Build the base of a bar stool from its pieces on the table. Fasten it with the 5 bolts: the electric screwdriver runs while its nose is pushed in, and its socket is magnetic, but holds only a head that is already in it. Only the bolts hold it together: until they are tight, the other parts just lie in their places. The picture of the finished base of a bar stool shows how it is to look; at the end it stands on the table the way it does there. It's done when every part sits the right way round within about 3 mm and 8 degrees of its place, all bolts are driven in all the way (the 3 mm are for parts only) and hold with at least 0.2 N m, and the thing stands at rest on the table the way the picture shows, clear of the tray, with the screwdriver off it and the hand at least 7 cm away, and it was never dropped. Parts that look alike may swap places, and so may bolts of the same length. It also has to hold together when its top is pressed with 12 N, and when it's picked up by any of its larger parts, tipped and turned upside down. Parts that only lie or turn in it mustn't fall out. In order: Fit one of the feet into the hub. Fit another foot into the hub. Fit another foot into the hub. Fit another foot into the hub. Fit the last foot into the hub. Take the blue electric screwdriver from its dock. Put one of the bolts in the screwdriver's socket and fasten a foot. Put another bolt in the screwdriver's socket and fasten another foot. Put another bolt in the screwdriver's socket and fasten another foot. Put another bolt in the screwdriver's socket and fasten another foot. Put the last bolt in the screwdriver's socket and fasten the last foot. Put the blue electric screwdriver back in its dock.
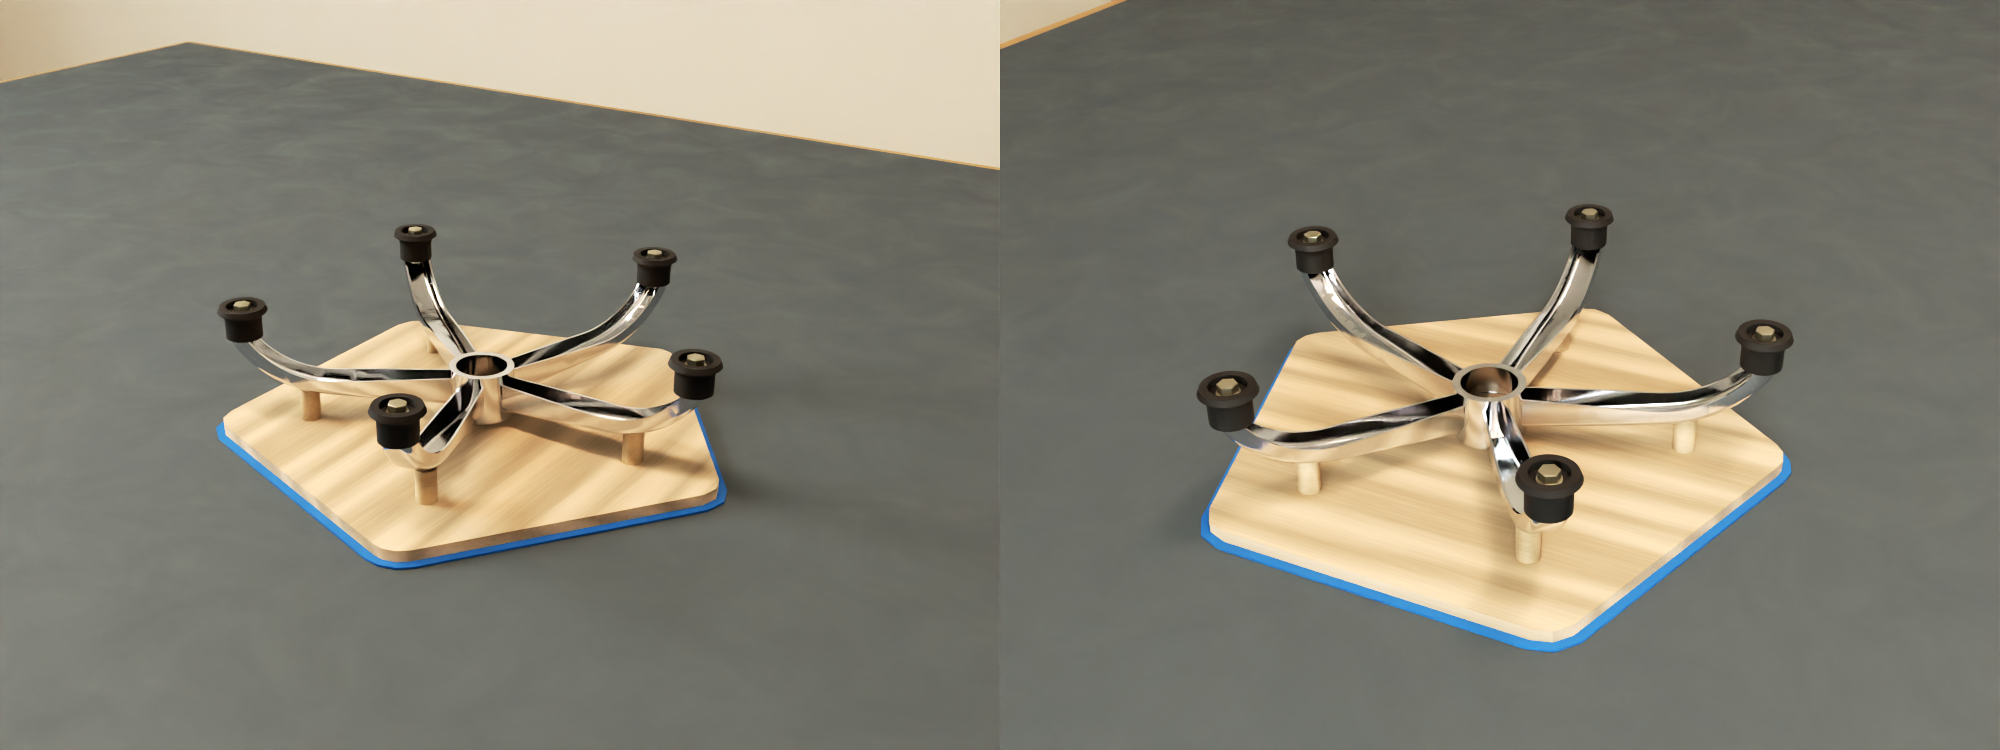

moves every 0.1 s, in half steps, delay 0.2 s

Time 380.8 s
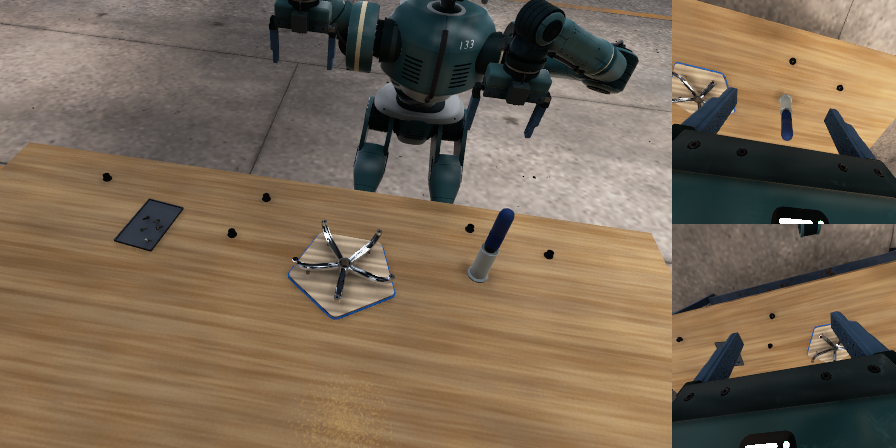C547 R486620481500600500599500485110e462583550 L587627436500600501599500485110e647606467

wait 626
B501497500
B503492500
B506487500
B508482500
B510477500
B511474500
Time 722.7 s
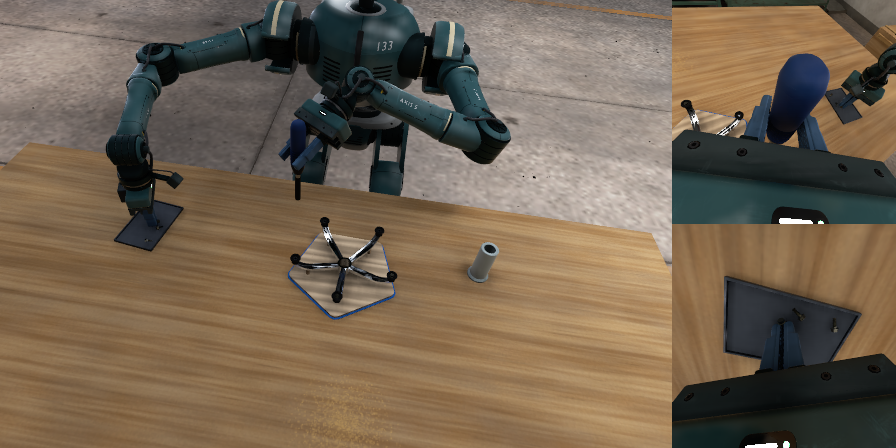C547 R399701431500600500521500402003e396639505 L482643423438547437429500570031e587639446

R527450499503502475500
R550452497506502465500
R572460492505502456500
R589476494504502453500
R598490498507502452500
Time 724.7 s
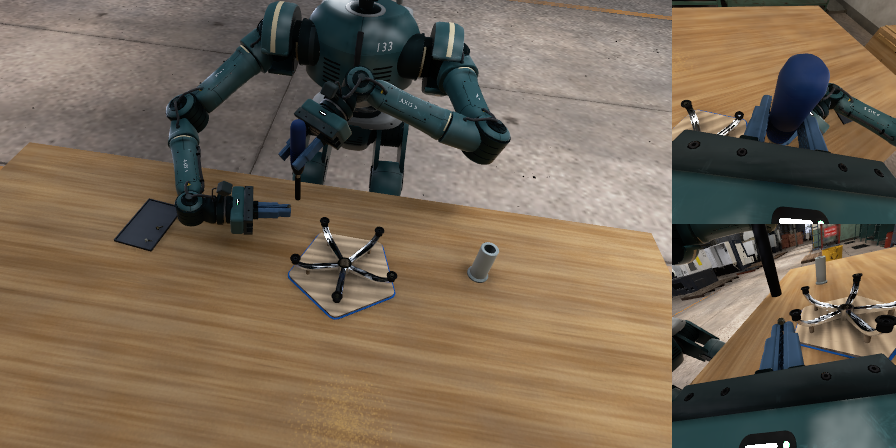C547 R484682427599505511511500401003e412667493 L482643423438547437429500570031e586639446

R504498502501500498500
hold
hold
hold
hold
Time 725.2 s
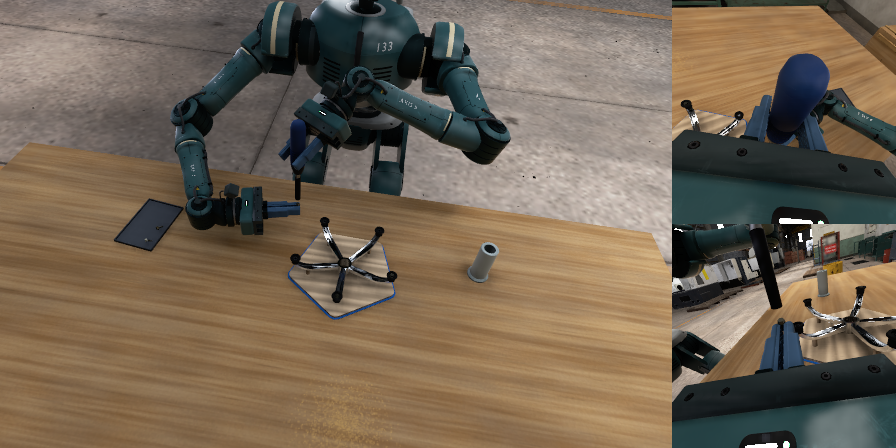C547 R487680427599499511511500401003e414669493 L482643423438547437429500570031e586639446

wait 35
R500496500501500498500
R497490501502500496500
R497486501
R500484500
R500488500
R499492502
R500494500
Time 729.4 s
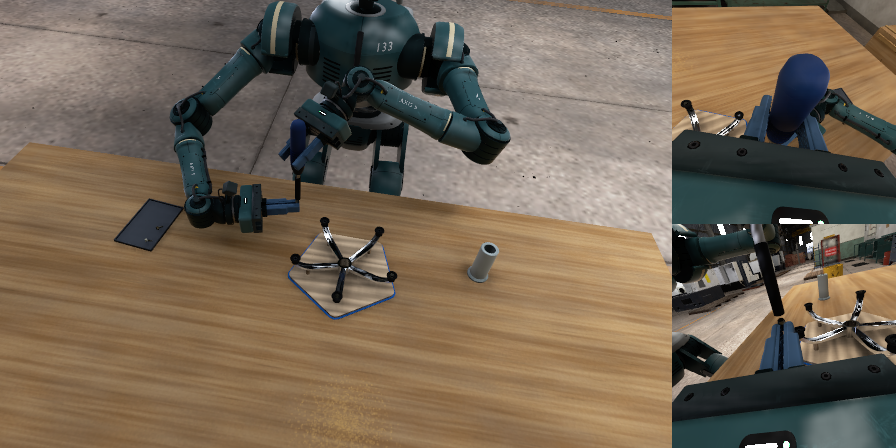C547 R487678428599497511511501401003e414668493 L482643423438547437429500570031e586639446

R501496498
R503496499
R504498502
R505498503499502497500 L500500500500498500500
R506496501500506500500e491494509 L501500498500492500500
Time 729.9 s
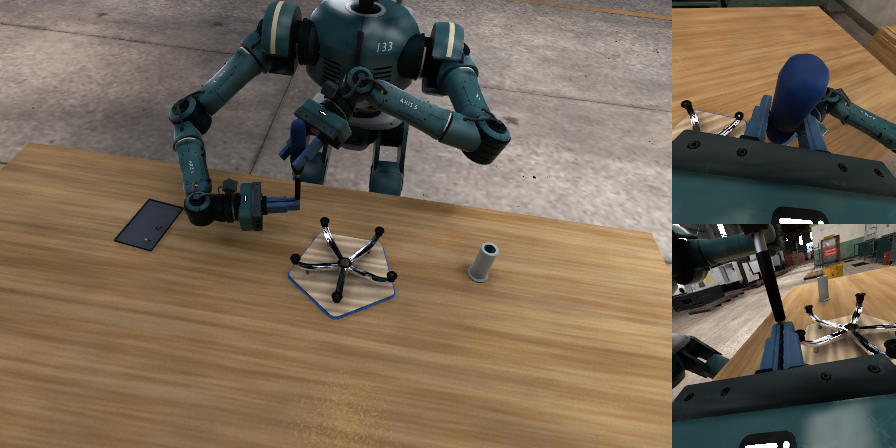C547 R487676427599497511511501401003e413668493 L482643423438547437429499570031e587639446

R502496501498512508500 L502500496499484502500
R498494499499520517500 L502500496499478502500
R497496501501526521500 L502500496499472502500
R496498500500532522500 L504500495499464502500
R497500501501534521500 L504500495499462502500
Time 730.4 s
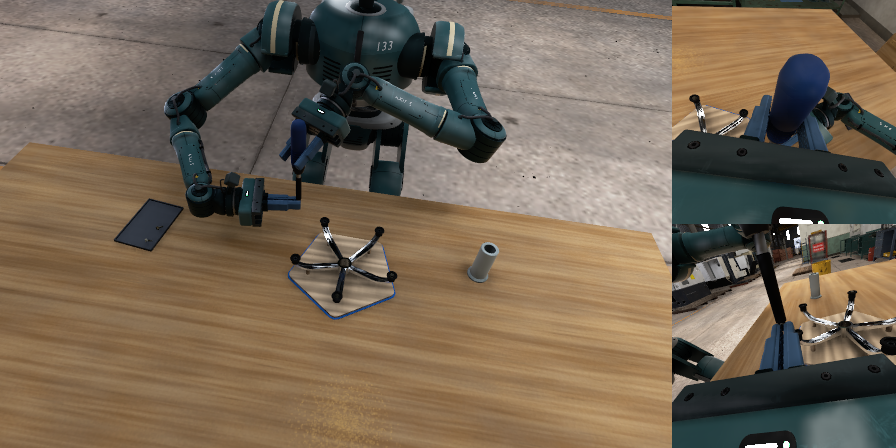C547 R488676428600504501501501400003e409665497 L483643422446548431422500562031e583638445

R497498501503532517500 L506500496499462502500
R498500499502532510500 L507498499499462502500
R500500500501532503500 L507498499497462501500
R498500499500530500500 L505500498497466501500
R498500499498524499500 L505500498498472504500
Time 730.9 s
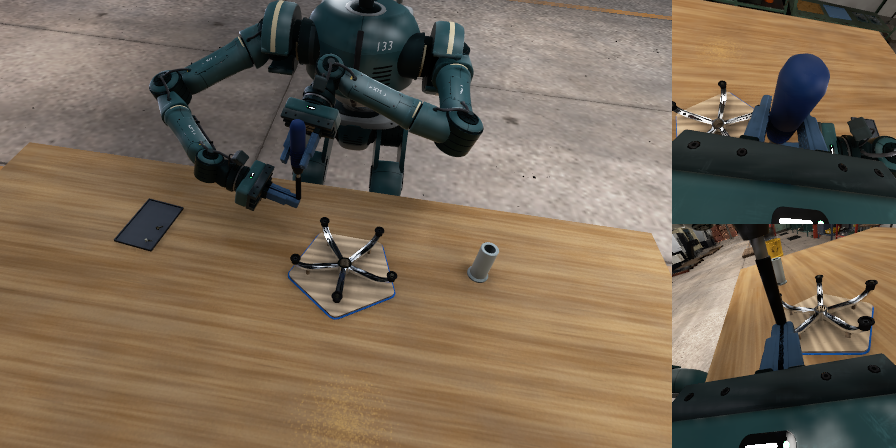C547 R487676428594521474473501404003e398658509 L484643421470548418406500535031e569635446

R500500500498508499500 L503500499498490504500
R502500501500492500500 L500500500499506502500
hold
hold
L497498501
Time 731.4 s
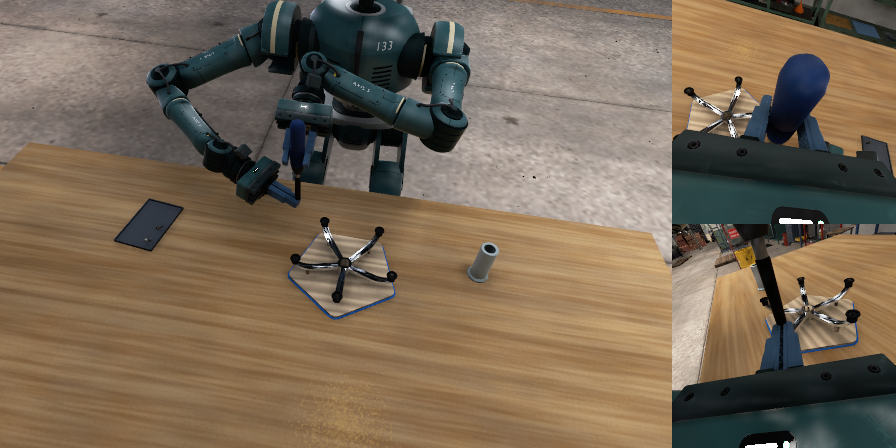C547 R487676427588521458457500410002e396657512 L485643421486547413401500516031e563634447

hold
hold
hold
hold
hold
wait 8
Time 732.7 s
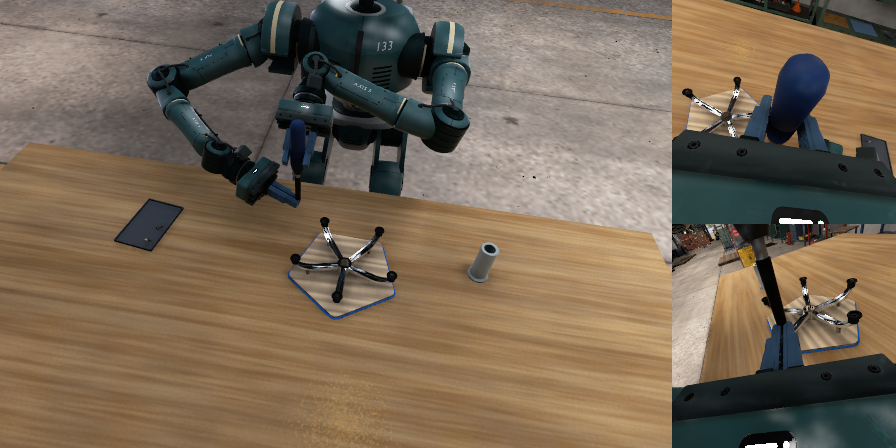C547 R487676427589521459458500409002e397657512 L485643421485547413401500517031e563634447

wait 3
R502502501500500500515
R502500501500500500511
R500500500
hold
hold
L500498500
L500494500
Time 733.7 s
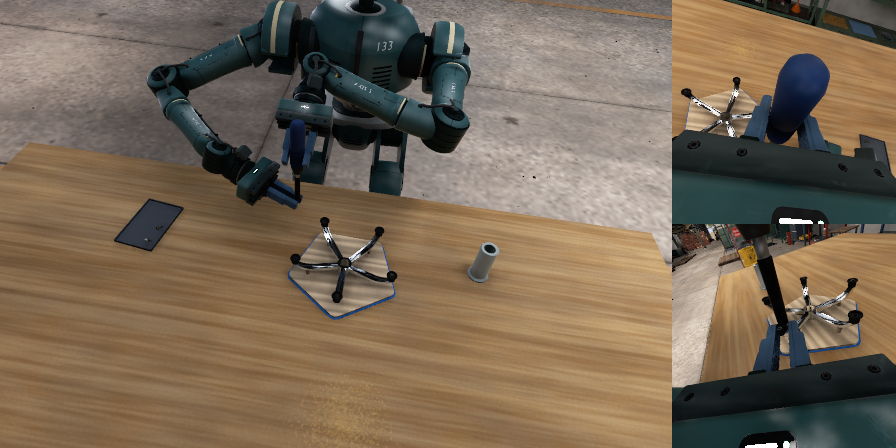C547 R487676428589521459458500409013e397657512 L485643421485547413401500517031e563634447

L500488500
L500482500
L500476496500504500500
L501476489500508500500
L500482471500514500500
L499492451498520499500
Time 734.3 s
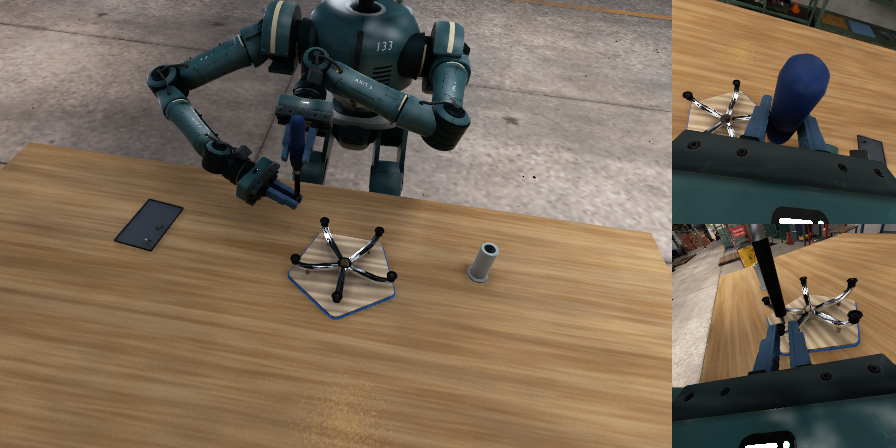C547 R487676428589521459458500409013e397657512 L485640420485547413401500517031e563632447

L498508430498526499500
L497522419500532500500
L495534418500534500500
L493542426500534500500
L494546444499528502500
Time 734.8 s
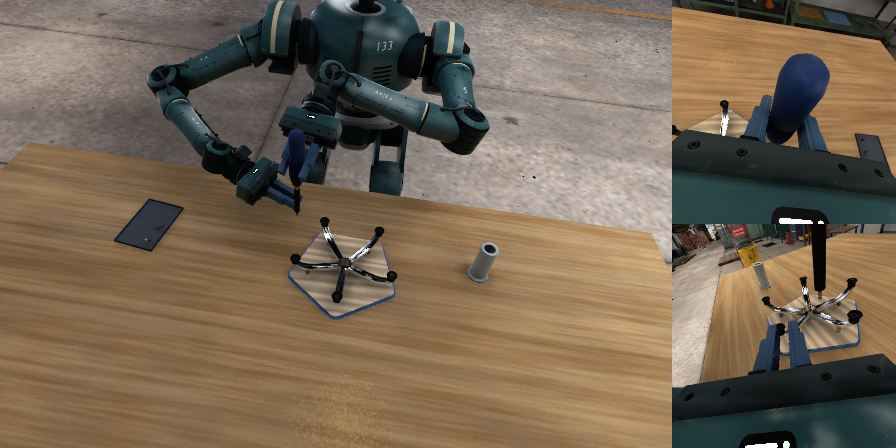C547 R487676428589521459458500409013e397657512 L484640405467547418407500538031e575634445

L498542468499520502500
L498534486500514500500
L499520497500508500500
L501508498
hold
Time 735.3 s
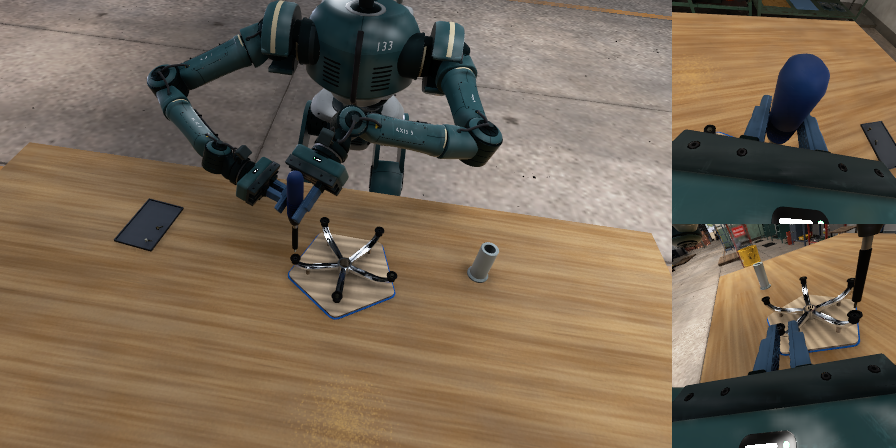C547 R487676428589521459458500409013e397657512 L483651392448547428419499558031e583641446

hold
hold
hold
hold
hold
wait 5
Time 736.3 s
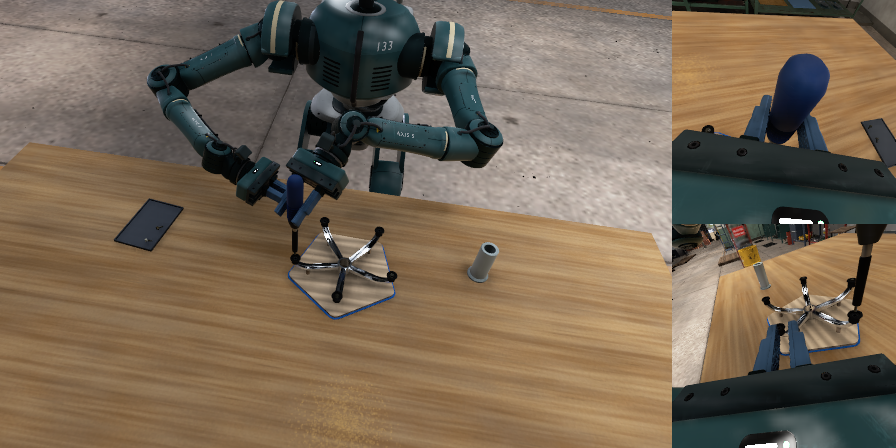C547 R487676428589521459458500409013e397657512 L483652392448547429419499559031e584642446

hold
hold
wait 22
L500500500
L500502500
L500504500
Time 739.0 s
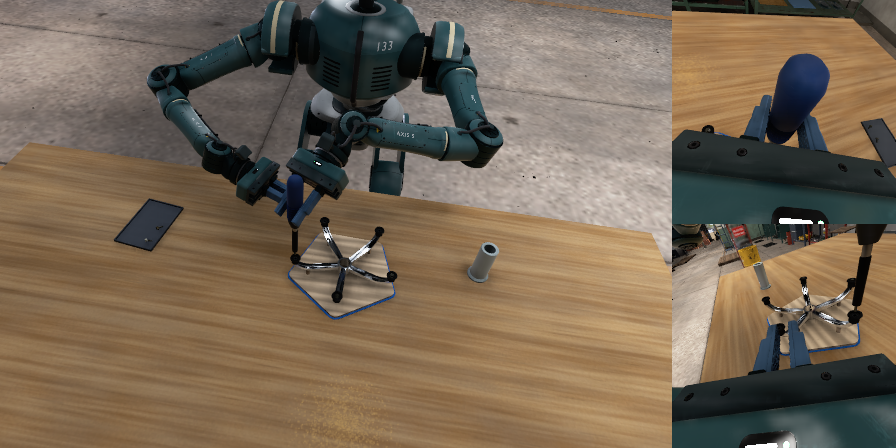C547 R487676428589521459458500409013e397657512 L483652392448547429419499559031e584642446

L502506501
L503506499
L501504498
L501504498
L500504500
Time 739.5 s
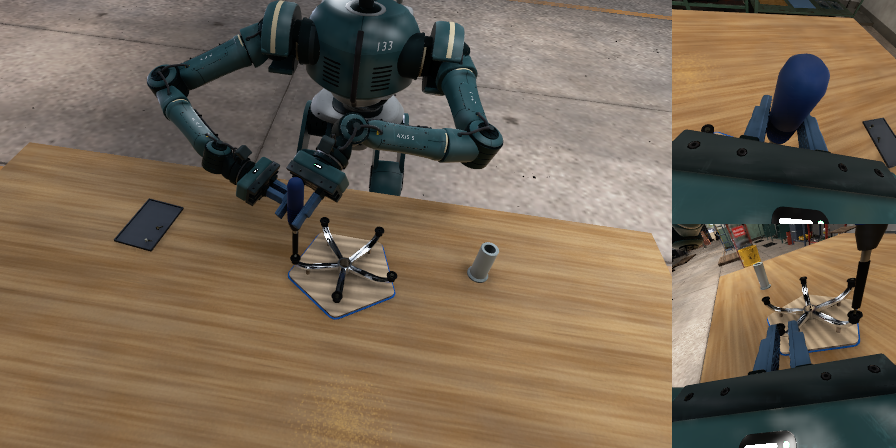C547 R487676428589521459458500409013e397657512 L483654391448547429419499559031e584643446

L500504500
L500504500
L500504500
hold
hold
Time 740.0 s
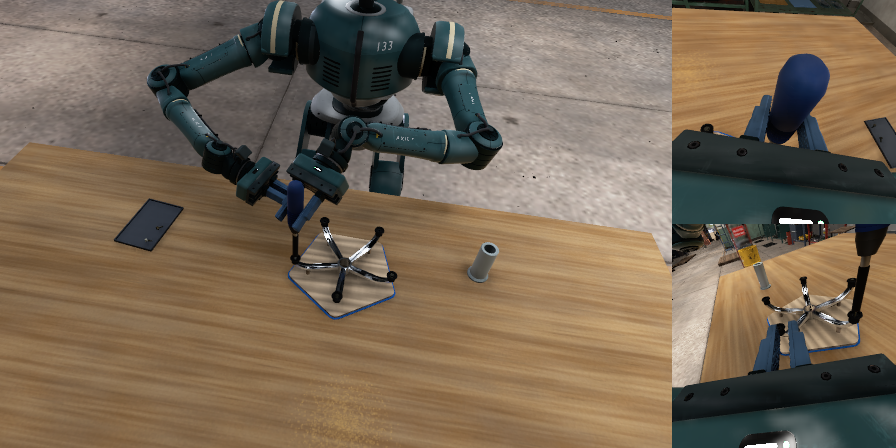C547 R487676428589521459458500409013e397657512 L483655391448547429419499559031e584644446

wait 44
L500504500
L500510500
L501512498
L501512498
L501516498
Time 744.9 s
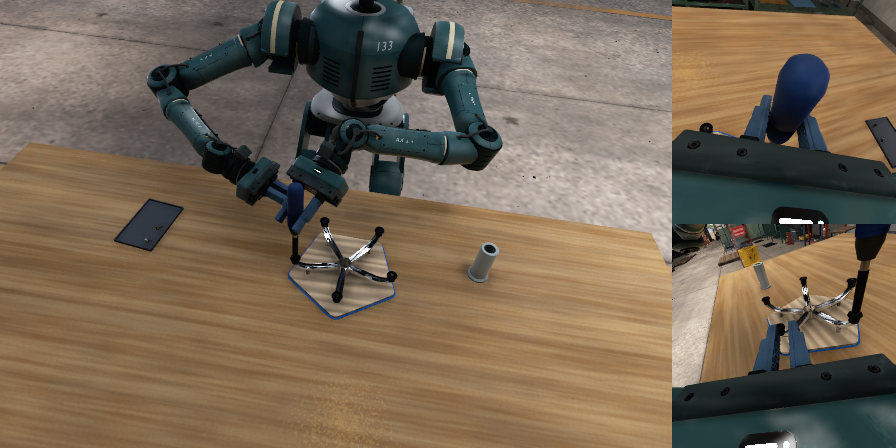C547 R487676428589521459458500409013e397657512 L483656391448547429419499559031e584644446

hold
L499514497
L499516497
L499516497
L499516497
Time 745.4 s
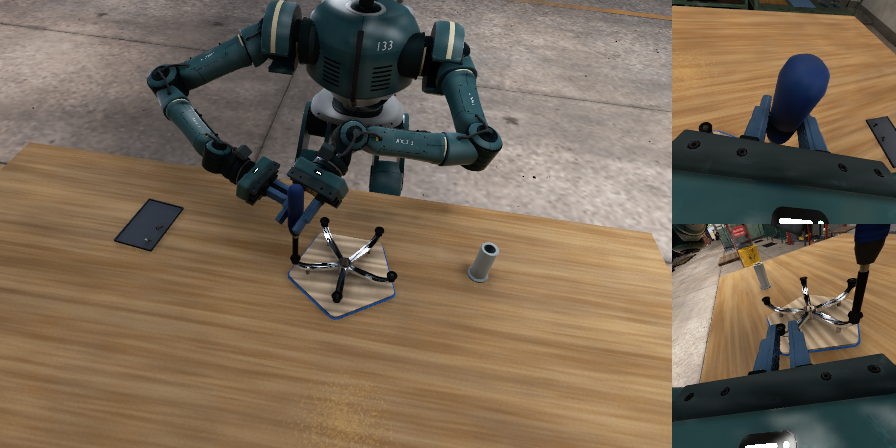C547 R487676428589521459458500409013e397657512 L483657391447547429419499559031e584645446

L499516497
L499516497
L499516497
L499518497
hold
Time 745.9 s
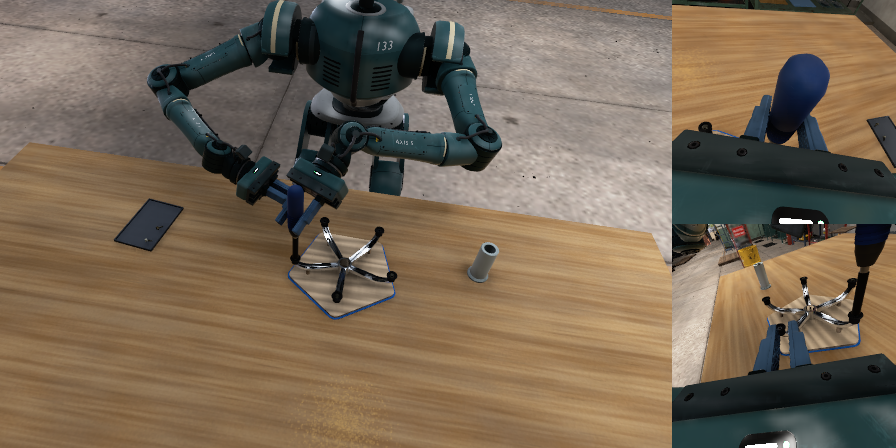C547 R487676428589521459458500409013e397657512 L483658391448547429419500559031e584645446

hold
L499518497
hold
L499518497
hold
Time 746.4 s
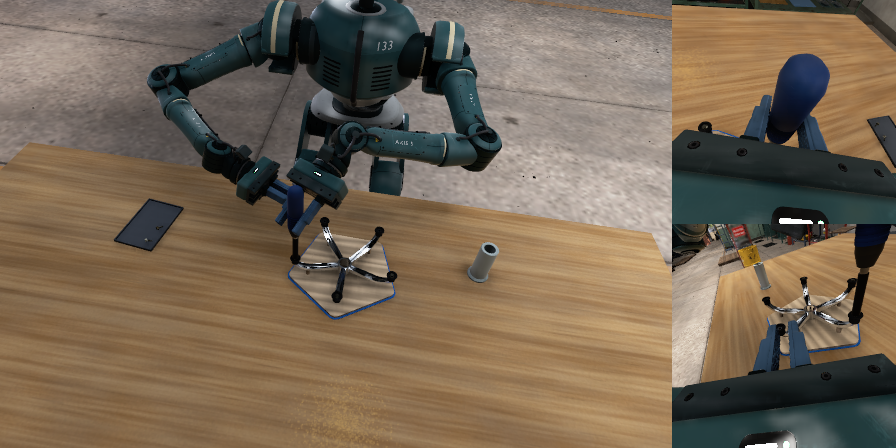C547 R487676428589521459458500409013e397657512 L483658391448546429419500559031e584645446

L500518496
hold
hold
L499518497
L499518497
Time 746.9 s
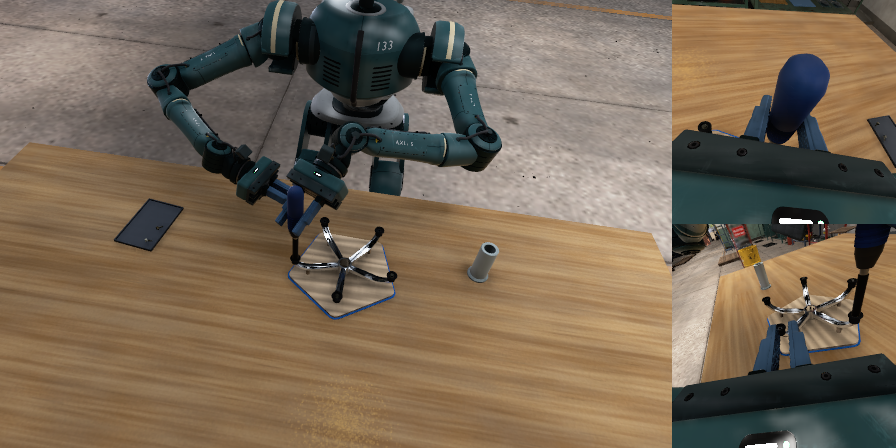C547 R487676428589521459458500409013e397657512 L483658391448547429419500559031e584645446

hold
hold
L499518497
hold
hold
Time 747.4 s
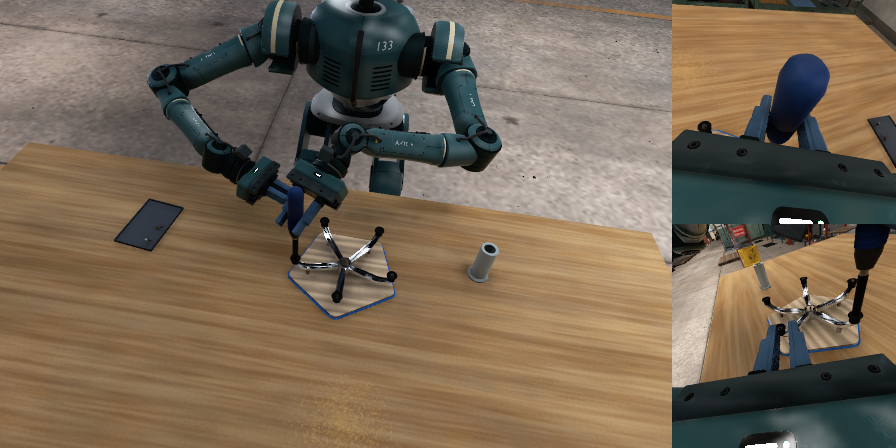C547 R487676428589521459458500409013e397657512 L483659391448546429419499559031e584646446

hold
hold
Le505480498
hold
hold
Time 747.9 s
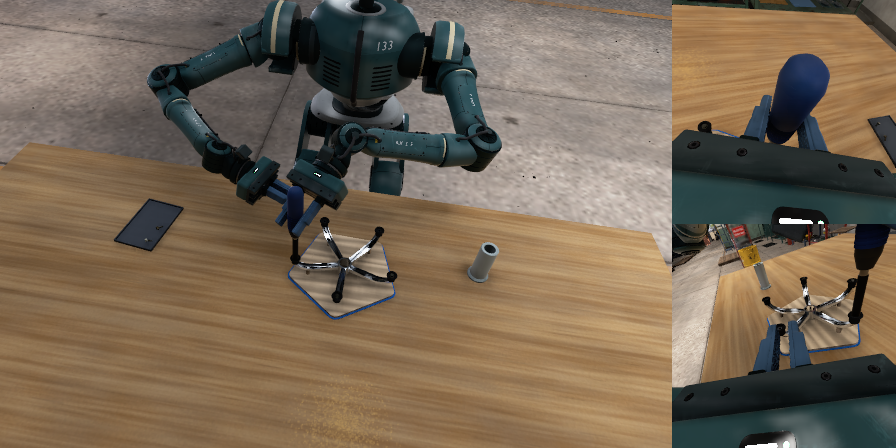C547 R487676428589521459458500409013e397657512 L483659391448546429419500559031e584646446

hold
hold
hold
hold
hold
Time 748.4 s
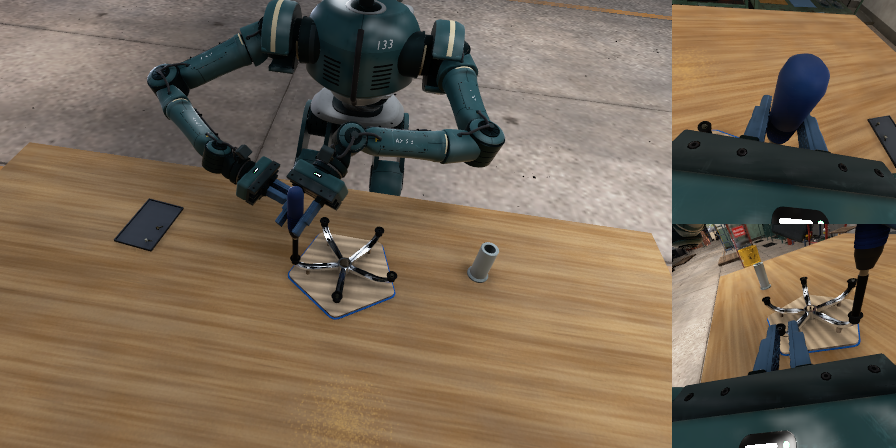C547 R487676428589521459458500409013e397657512 L483659391448546429419500559031e585642446

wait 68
R496496498509502500500 L500518496
R491490496518502500497 L500516496
R474486494534506498507 L502510496
R453484491552512498500 L502504496
R433492488565516498500 L502496496
R420504486573520499500 L501490498
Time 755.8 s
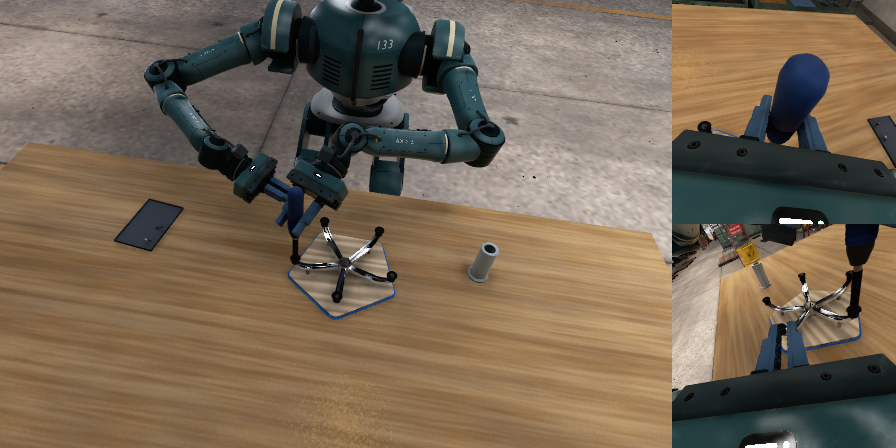C547 R484674427588526460456513411010e395652512 L483658391447547429419499559031e585642446

R413512487575526500500 L498484499
R408514489576530503500 L499474502
R404518488573534504500 L499468506
R407518487571536505500e503466484 L498472514500498500500
R408516485569540509500 L496466527500496500500
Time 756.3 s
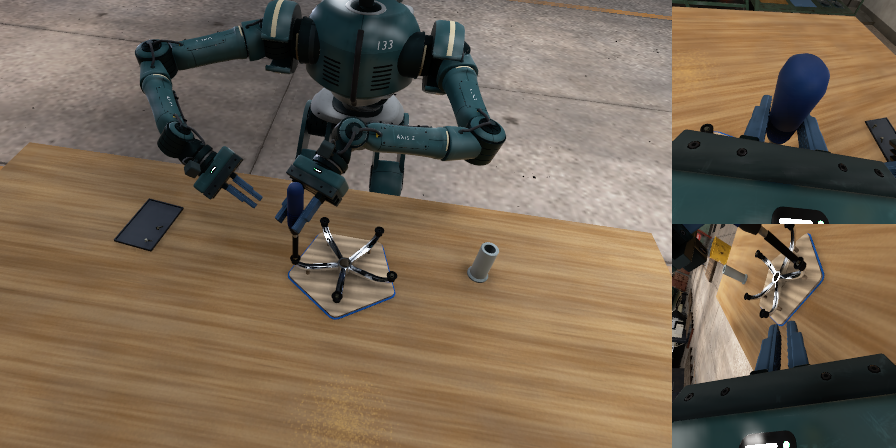C547 R462674424580551468440563451010e393639512 L483655391448547429419499559031e584640446

R413510483566542509500 L492466540500496500500
R414512486564546510500 L486468553500494500500
R412516489562550514500 L483474563500492500500
R411516491558552517500 L482480567500492500500
R411514491556554518500 L482484567500494500500
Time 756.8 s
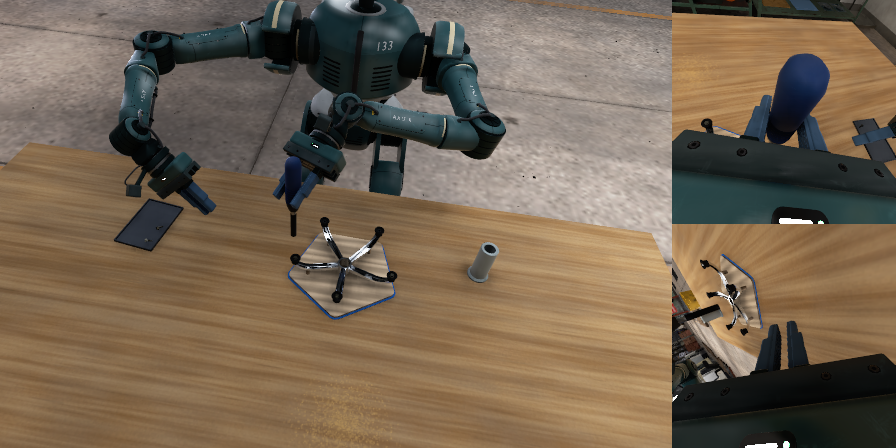C547 R439678420567571479431571516010e395631506 L482647398450547427418500557031e582635445

R414518490551558518500 L482486571501494498500
R417524487548558521500 L481486573501492498500
R429538486544558523500 L479486572500492500500
R444552487540556523500 L482492567500492500500
R464556492531546519500 L485500555500494500500
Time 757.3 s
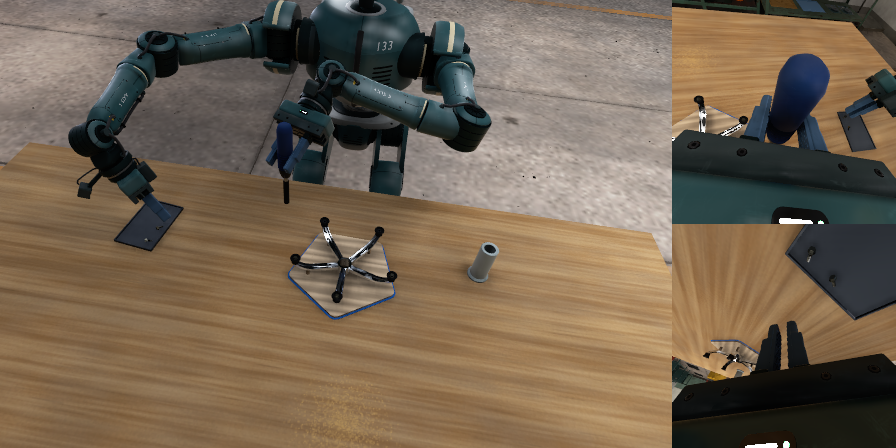C547 R412683418546589493453530583010e402627495 L476642419456547424413500550031e572631445

R481550498521532517500 L487510540500494500500
R494538499513520510500 L492514525
R500524500505510504500 L497514512
R501510498 L498510504
R500504500 L499502502
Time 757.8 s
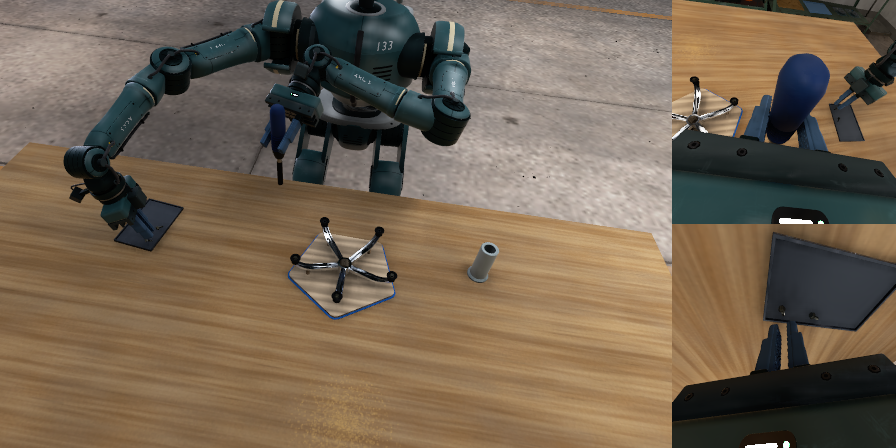C547 R403696416530595503486501599010e411632484 L473643432461547421411500545031e562630447

hold
hold
hold
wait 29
R501502503
R503506504
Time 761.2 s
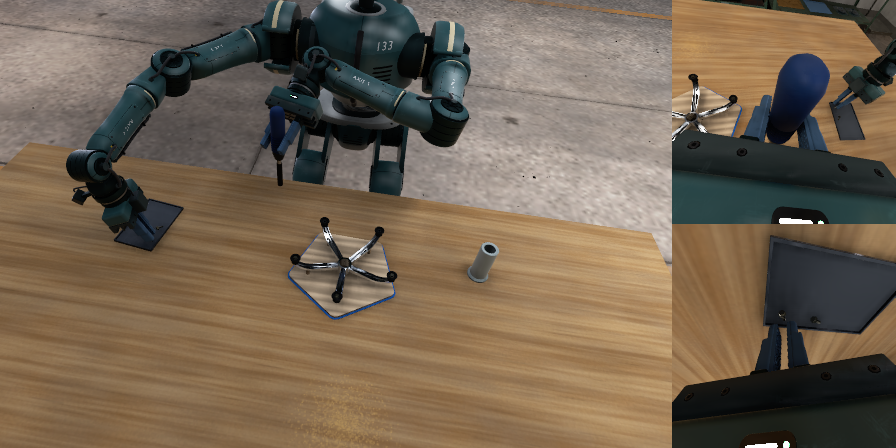C547 R403697416530595503488501599010e410632484 L472644433460547421411500545031e562630447

R501508503500502500500
R502510501
R500510500
R500508500
R500506500
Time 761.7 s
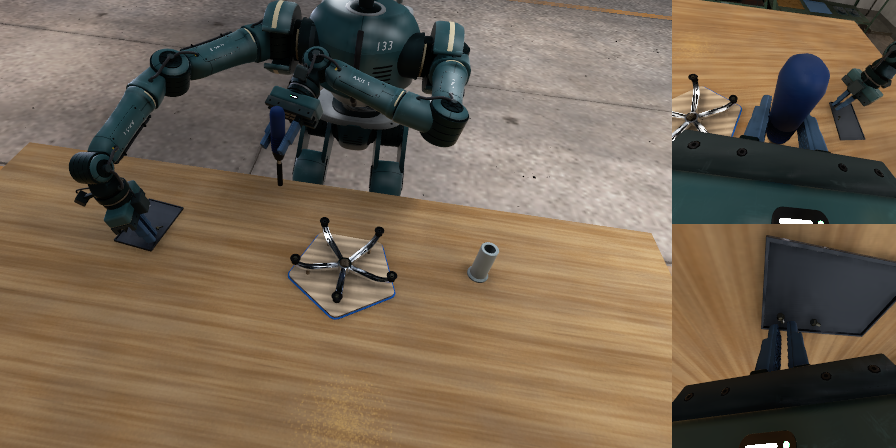C547 R403699416530595503489501599010e410633485 L472644433460547421411500545031e562630447

R502504501
R500504500
R498504499
R500506500
R499506502
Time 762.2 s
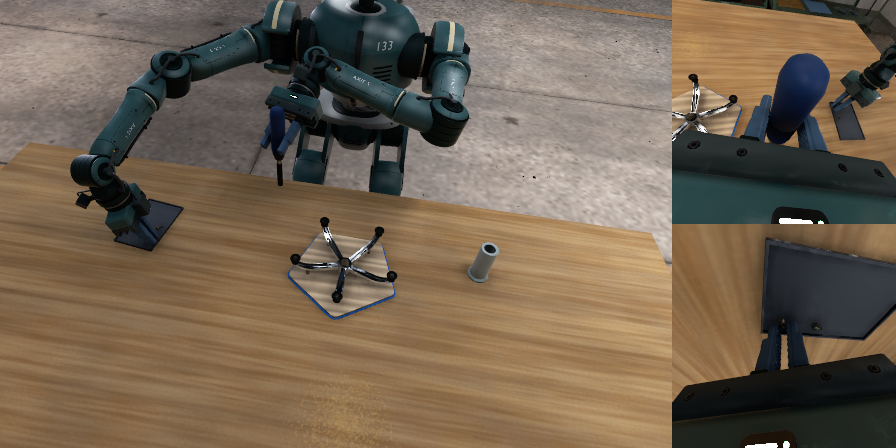C547 R403701416530595503489501599010e410634485 L472644433460547421411500545031e562630447

R500500500
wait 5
R499500502500500500491
hold
hold
hold
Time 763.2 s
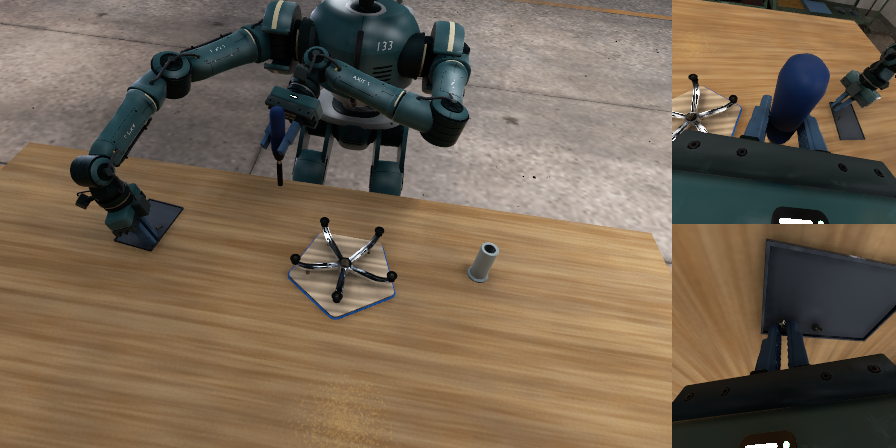C547 R403701416530595503488501599010e410634485 L472644433460547421411500545031e562630447

hold
R500500500
hold
hold
hold
hold
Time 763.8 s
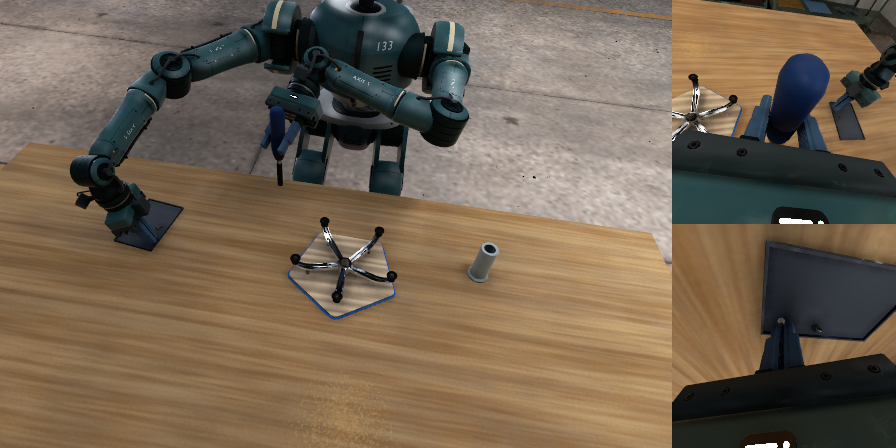C547 R403701416530595503488501599003e410634485 L472644433460547421411500545031e562630447

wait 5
R500496500500498500500
R500486500498496499500
R505472503491490496500
R513456504482476491500
R526448510473462487500
R545452517461450484500
R561462525452444484500
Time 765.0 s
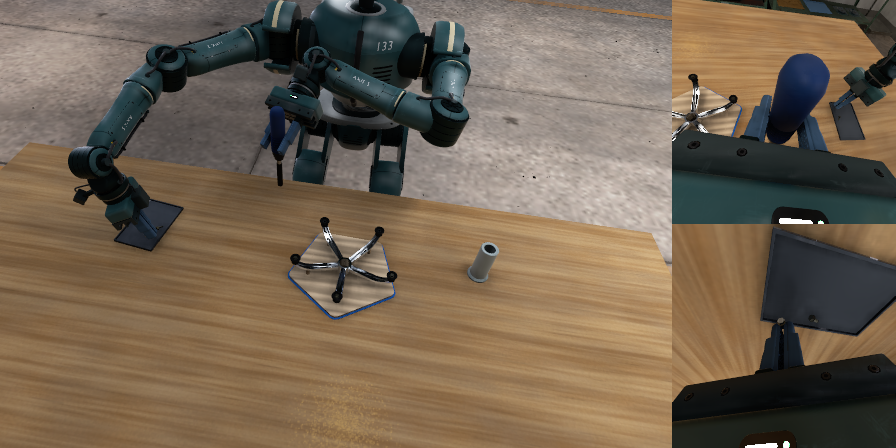C547 R404695417532595499479508597003e406631489 L472644433460547421411500545031e562630447

R573476528448442484500
R582486528444442487500
R582496532443444490500
R583498535438446495500
R582496532436450496500
